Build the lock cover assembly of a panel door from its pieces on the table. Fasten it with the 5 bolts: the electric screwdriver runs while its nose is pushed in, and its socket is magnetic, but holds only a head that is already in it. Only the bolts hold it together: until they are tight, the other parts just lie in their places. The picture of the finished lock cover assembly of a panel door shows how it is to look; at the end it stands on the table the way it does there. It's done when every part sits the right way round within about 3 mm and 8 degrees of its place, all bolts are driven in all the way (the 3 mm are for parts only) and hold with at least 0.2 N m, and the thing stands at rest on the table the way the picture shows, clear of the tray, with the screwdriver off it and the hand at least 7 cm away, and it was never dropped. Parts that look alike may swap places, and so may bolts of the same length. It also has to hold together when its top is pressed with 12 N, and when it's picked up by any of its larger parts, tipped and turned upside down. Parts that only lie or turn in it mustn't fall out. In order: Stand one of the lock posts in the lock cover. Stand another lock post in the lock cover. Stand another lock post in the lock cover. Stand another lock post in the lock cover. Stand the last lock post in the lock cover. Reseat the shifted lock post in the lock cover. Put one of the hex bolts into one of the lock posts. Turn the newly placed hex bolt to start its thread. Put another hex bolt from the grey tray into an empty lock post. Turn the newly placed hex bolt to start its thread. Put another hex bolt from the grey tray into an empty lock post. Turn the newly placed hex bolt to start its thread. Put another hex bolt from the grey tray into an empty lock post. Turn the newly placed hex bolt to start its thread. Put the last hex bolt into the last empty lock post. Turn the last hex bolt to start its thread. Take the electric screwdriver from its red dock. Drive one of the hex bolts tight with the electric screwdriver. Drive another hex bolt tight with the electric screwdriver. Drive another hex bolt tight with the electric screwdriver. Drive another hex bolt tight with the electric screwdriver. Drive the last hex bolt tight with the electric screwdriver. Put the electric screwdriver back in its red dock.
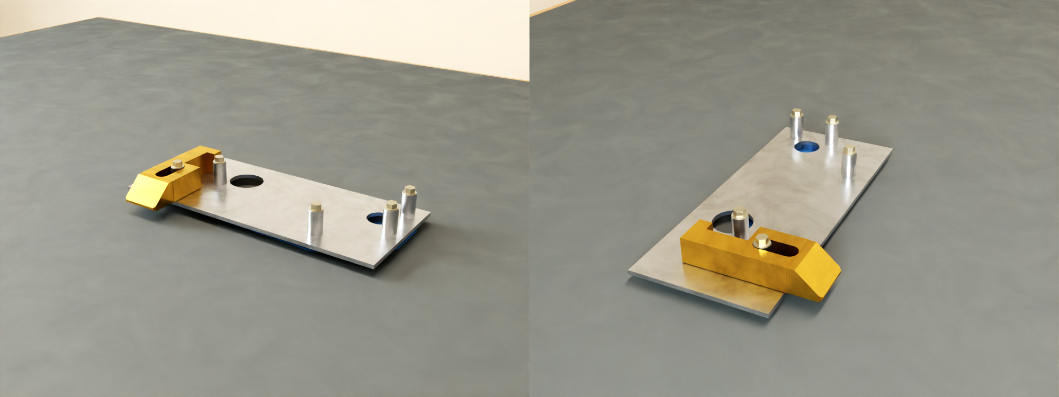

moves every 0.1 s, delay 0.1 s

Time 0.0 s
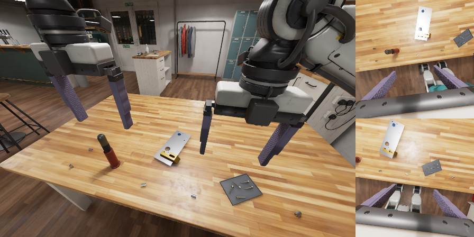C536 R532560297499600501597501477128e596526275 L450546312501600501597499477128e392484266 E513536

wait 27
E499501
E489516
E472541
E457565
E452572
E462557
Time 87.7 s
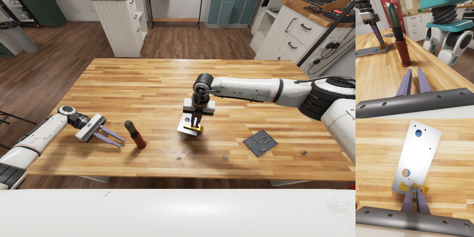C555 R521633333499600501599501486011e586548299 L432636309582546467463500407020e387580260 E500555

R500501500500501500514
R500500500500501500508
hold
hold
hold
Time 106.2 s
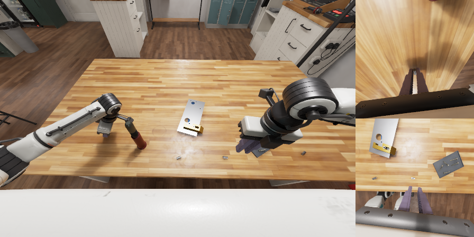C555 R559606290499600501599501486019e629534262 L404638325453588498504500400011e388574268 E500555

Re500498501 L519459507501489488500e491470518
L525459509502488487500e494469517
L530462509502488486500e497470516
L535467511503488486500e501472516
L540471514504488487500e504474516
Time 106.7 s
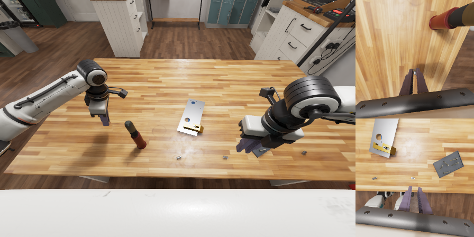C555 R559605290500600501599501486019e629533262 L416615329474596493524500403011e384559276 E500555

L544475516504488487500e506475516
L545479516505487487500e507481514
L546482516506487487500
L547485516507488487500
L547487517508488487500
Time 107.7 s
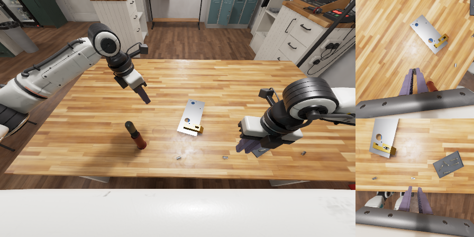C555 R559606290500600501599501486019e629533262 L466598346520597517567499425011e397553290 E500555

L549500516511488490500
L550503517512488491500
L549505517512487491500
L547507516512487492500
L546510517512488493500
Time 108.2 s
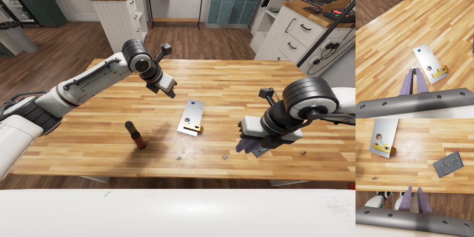C555 R559606290500600501599501486019e629533262 L494598355529586542583499443011e411560295 E500555

L547514518513488493500
L546520517513488494500
L543524515514487495500
L538529514514487496500
L532534512514488496500
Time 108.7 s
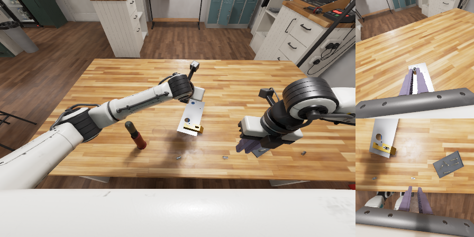C555 R559606290500600501599501486019e629533262 L520607364526570567594499465011e433571295 E500555

L525538510513489497500e537521485
L518541507512491498500
L510538505509493499500
L504534502506495499500
L500526501
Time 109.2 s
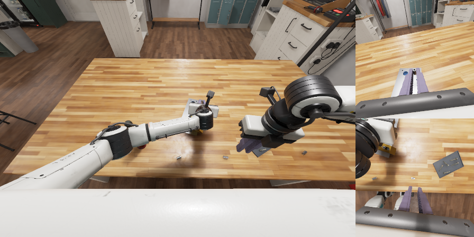C555 R559605290500600501599501486019e629533262 L533626368515551585599499483011e454581286 E500555

L498517501
L498509500
hold
L499501500
hold
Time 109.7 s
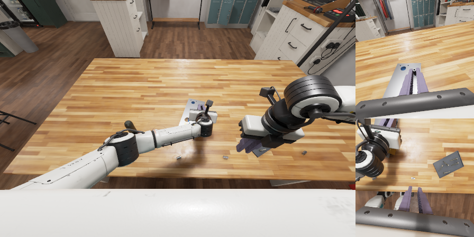C555 R559605290499600501599501486019e629533262 L533634369513550586599499485011e458583283 E500555

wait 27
L500501500
L500502500
L500504499
L500504499
L500503500
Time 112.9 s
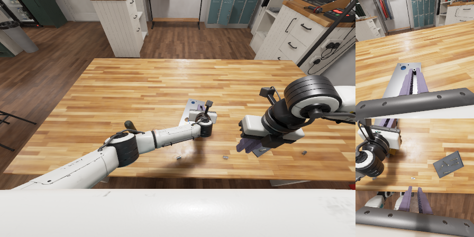C555 R559605290499600501599501486019e629533262 L533635368513550586599499485011e458584282 E500555

L500503500
hold
L500501500500500500514
L500501500500500500509
hold
hold
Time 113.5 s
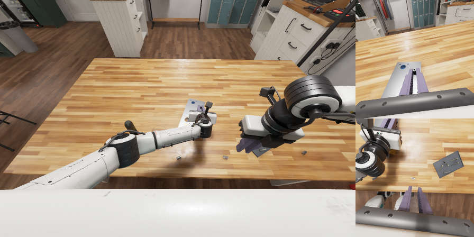C555 R559605290499600501599501486019e629533262 L533636369513549586599500485011e459584282 E500555

hold
hold
L500499500
hold
hold
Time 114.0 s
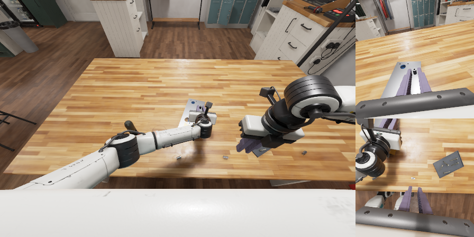C555 R559605290499600501599501486019e629533262 L533637368513549586599499485020e458584282 E500555

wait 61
L500499500
L500497500
L500493500
L500488501e497494505
L500483501
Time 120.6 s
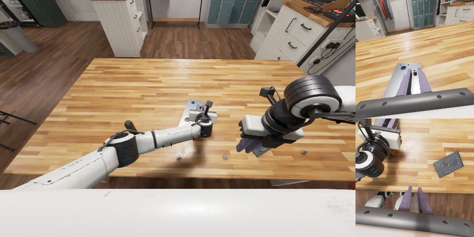C555 R559605290499600501599501486019e629533262 L533634368513549586599499485020e458584282 E500555

L499478500499500500500
L497473499497500501500
L495466498495500501500
L491461497493500501500e487486515
L486458496493500501500
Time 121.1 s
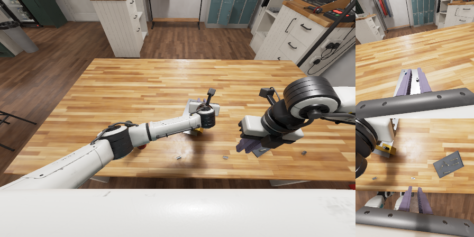C555 R559605290499600501599501486019e629533262 L531619368513554583599499485020e454580287 E500555

L480458493492499501500
L474459489491499502500
L468463488491500502500e476485511
L463467488492500501500
L460471486492499501500
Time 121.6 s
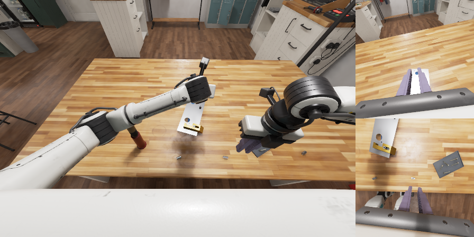C555 R559605290499600501599501486019e629533262 L518597362512567573599499485020e443573294 E500555

L458476483491499502500
L456479482491499502500
L455480481491499502500e471491502
L455483481491500502500
L455487482491500502500e466486498
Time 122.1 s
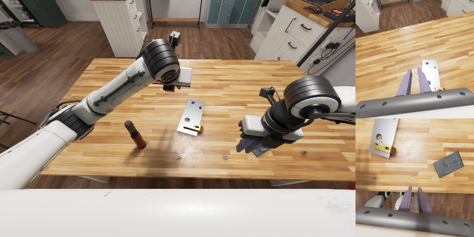C555 R559605290499600501599501486019e629533262 L494583352510578562599499485020e426568296 E500555

L455490482491499501500e458475498
L454491481491499501500e453468496
L453494481490499502500e452466491
L453495482490499502500e452465484
L452495481490499501500e453465478
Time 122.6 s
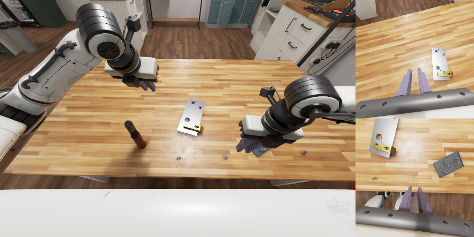C555 R559605290499600501599501486019e629533262 L469578342508587549599500485020e402555293 E500555

L451496481490500501500e457473473
L451497481491500501500
L452498482491499501500
L453499482490500502500
L452499483491500502500
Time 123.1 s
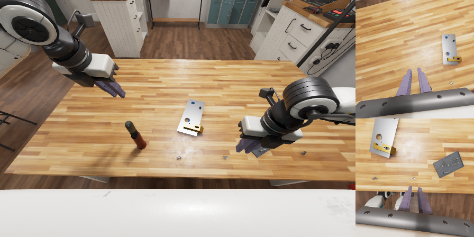C555 R559606290499600501599501486019e629533262 L442577331506594533599499486020e380544278 E500555

L452499482491500502500
L452498481491499501500
L452499481491499501500
L453499481491500502500
L453499481492500502500
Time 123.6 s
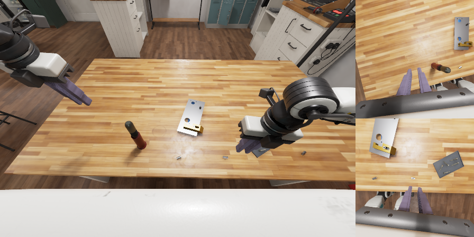C555 R559606290499600501599501486019e629533262 L415576321504598517599499486020e368540260 E500555

L453500481492500502500
L457500482492500502500
L463500486493500502500
L472500490495500501500
L482500493496500501500
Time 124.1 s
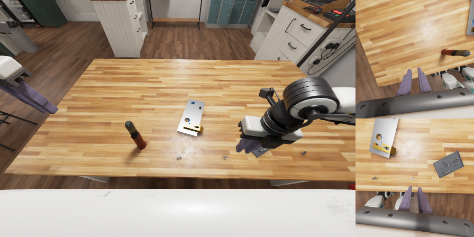C555 R559606290499600501599501486019e629533262 L392576312502600503599499486020e363536247 E500555

L491499496
L497500499
hold
L500500500
hold
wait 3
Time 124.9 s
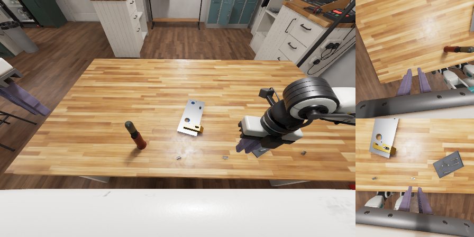C555 R559606290499600501599501486019e629533262 L388576310501600501599499486020e363535245 E500555

R500501500 L500502500
R500507500e500509500 L500508500e500507500
R500516500e500518500 L500516500e500516500
R500522500e500523500 L500521500e500522501
R500523500e500524500 L500523500e500524500
R500520500e500521501 L500520500e500522500
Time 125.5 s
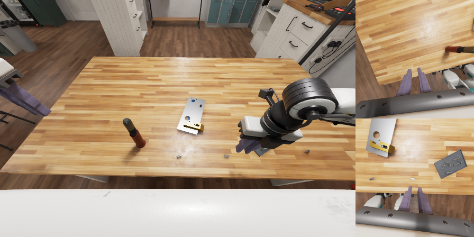C555 R559606290500600501599501486019e629534262 L388576310501600501599499486020e363535245 E500555

R500514500 L500513500
L500505500e500506500
hold
L500501500
hold
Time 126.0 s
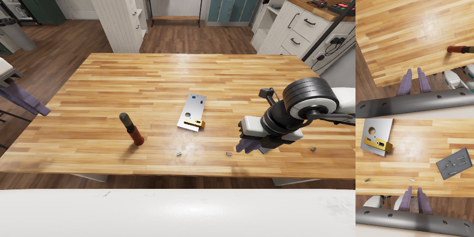C555 R559606290499600501599501486019e629534262 L388575310501600501599499486020e363535245 E500555

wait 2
B501500500
B510500499
R501500499 L501500501 B524500496
R502501500 L502502505 B535500494
L503502505 B537500495
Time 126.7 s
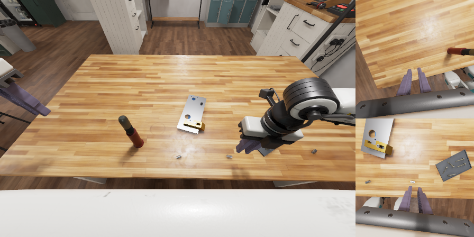C555 R559606290500600502599501486019e629534263 L388575311501600501599499486020e363535246 E500555

L501500501 B529500496
L499499498
R499499499 L498499496
R499499499 L498498495
R499500501 L498500498
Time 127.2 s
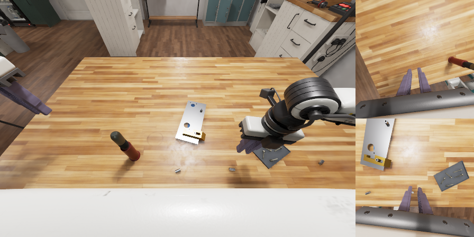C555 R559606289499600501599501486019e629534262 L388576311501600500599499486020e363535246 E500555

hold
L500500500
hold
hold
hold
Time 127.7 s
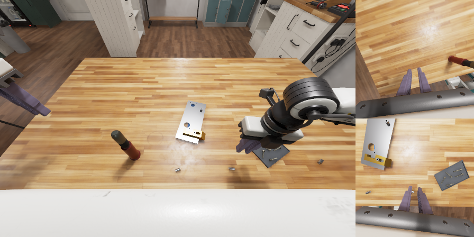C555 R559606290499600501599501486019e629534262 L388576310501600501599499486020e363535245 E500555

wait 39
R501500501
R505501504501500500500
R512502507503501500500
R521503510504502499500
R531504512506503498500
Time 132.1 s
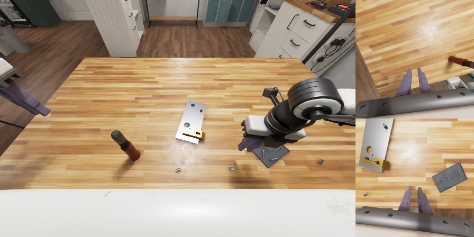C555 R563606292500600504599501485019e630534259 L388576310501600501599499486020e363535245 E500555

R540505514509503498500
R546506514511504498500
R549505514511504498500
R551503513511504497500
R552503512512505497500
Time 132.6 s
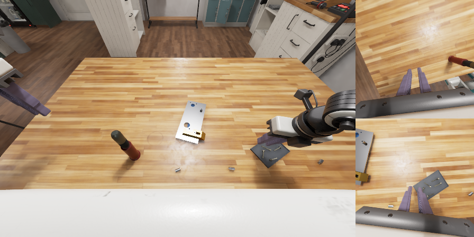C555 R587609300504598521598501478019e636533236 L388576310501600501599499486020e363535245 E500555

R551504510512505497500
R551503509512505496500e496497458
R551502508512505496500 Le500500500
R550501508512505496500e493497467
R550502507512505495500 Le500497499
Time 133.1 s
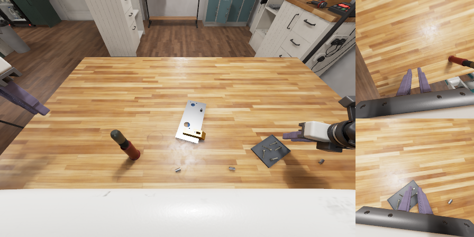C555 R616610305513590542595501469019e635530212 L388575310501600501599499486020e363535246 E500555

R551503508512505495500e494501479
R551504509512505495500 Le500496498
R551508508512505495500e497507488
R550511507512505495500
R546516505511505495500
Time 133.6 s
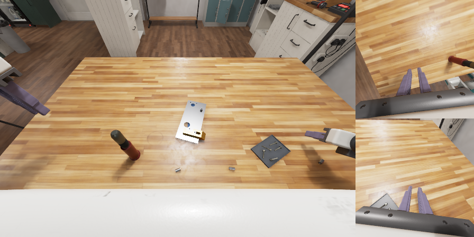C555 R645613309526576559592500460019e632529202 L388575310501600501599499486020e363535246 E500555

R538519505510504496500e500518501
R528521504508503496500 Le500498499
R519518502506503497500e498523500
R509512501504502498500e496522496 Le500495498
R502509500
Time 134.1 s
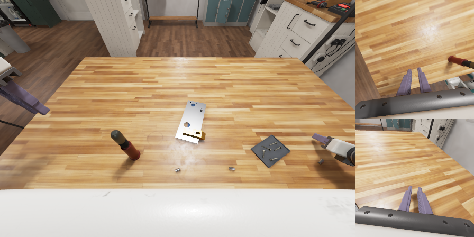C555 R661623311534565568589500455019e632539202 L388575310501600501599499486020e363534245 E500555

Re498509497
hold
R500500500
hold
hold
hold
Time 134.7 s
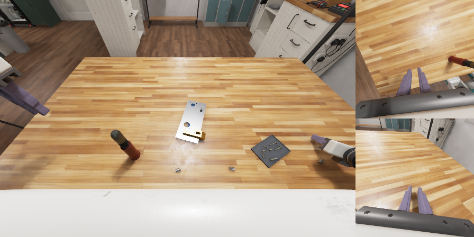C555 R661624311535564568589500455019e631543201 L388575310501600501599499486020e363535246 E500555

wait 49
R499500497499502500500
R497499494498504501500
R496498488497506502500
R495497483495509503500
R493495478493512505500
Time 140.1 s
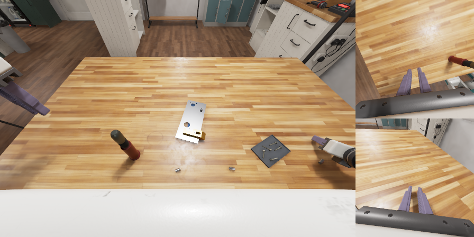C555 R660624308538567564586500450019e631542199 L388575310501600501599499486020e363535246 E500555

R491494475493514506500
R491494474493515506500
R491495474492515507500
R490498474493514507500e498499496
R491501476494513507500
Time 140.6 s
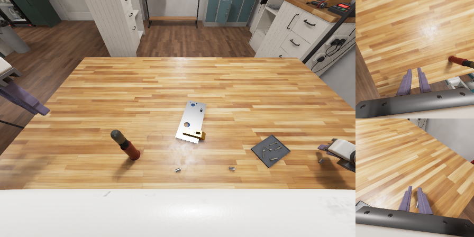C555 R656621294544578544570501429019e630539196 L388575310501600501599499486020e363535246 E500555

R493503482495511506500
R495506487496509505500
R497506493498506503500
R499505497499503501500
R500503499
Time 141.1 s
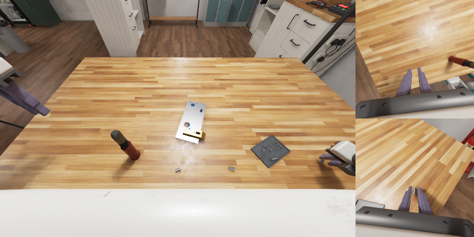C555 R652623285542586529555501417019e630539196 L388575310501600501599499486020e363535245 E500555

hold
hold
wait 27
R499503500499500501500
R499507500e501503503
R500510500
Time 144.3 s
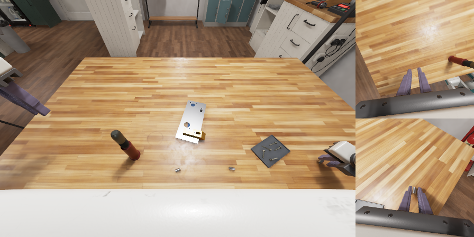C555 R652624285542586528554501416019e630539197 L388575310501600501599499486020e363535245 E500555

R500510500
R500507500
R500504501
hold
hold
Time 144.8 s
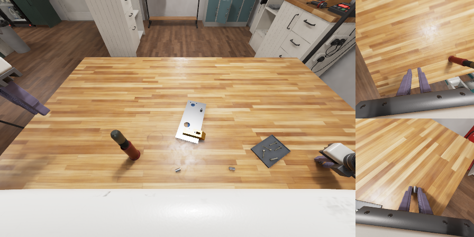C555 R652628285542587528554501416019e631539199 L388575310501600501599499486020e363535246 E500555

R500500500500500500481
hold
hold
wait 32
R499499500
R497495502500500501500
